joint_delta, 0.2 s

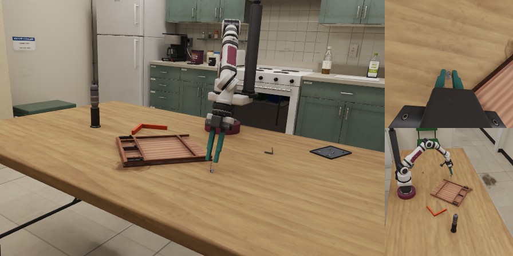R joints -27 50 85 -23 36 23, 489 215 51, 29 0 -96, 11 -99 3, 16. Camera 1334 661 406, -82 -51 -26, -54 84 5

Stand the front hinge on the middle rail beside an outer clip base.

R523504504593481330500
